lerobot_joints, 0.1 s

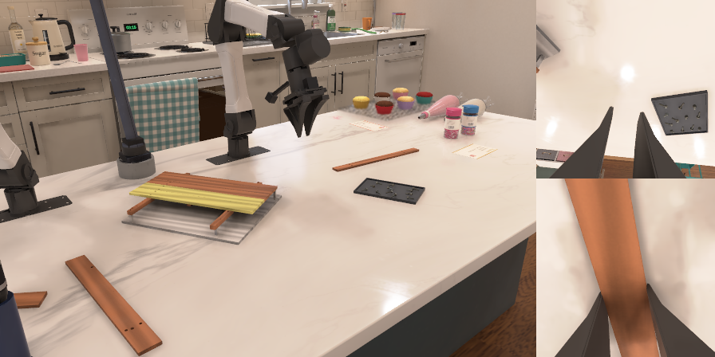R joints -37 24 101 55 90 86, 374 -478 772, 0 0 -100, 84 -54 0, 34. L joints -2 -10 112 54 86 -10, 348 307 893, 42 -6 -91, 14 99 0, 22. Camera 1176 -420 1209, -75 55 -37, 60 80 -3
{"right_j1.pos": -36.6, "right_j2.pos": 23.7, "right_j3.pos": 101.0, "right_j4.pos": 55.5, "right_j5.pos": 90.1, "right_j6.pos": 86.4, "right_grip.pos": 46, "left_j1.pos": -2.5, "left_j2.pos": -10.0, "left_j3.pos": 111.8, "left_j4.pos": 53.7, "left_j5.pos": 85.6, "left_j6.pos": -9.7, "left_grip.pos": 29}

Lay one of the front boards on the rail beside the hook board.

{"right_j1.pos": -36.6, "right_j2.pos": 23.7, "right_j3.pos": 101.0, "right_j4.pos": 55.5, "right_j5.pos": 90.1, "right_j6.pos": 86.4, "right_grip.pos": 42, "left_j1.pos": -2.4, "left_j2.pos": -10.0, "left_j3.pos": 111.9, "left_j4.pos": 53.4, "left_j5.pos": 85.3, "left_j6.pos": -9.5, "left_grip.pos": 67}
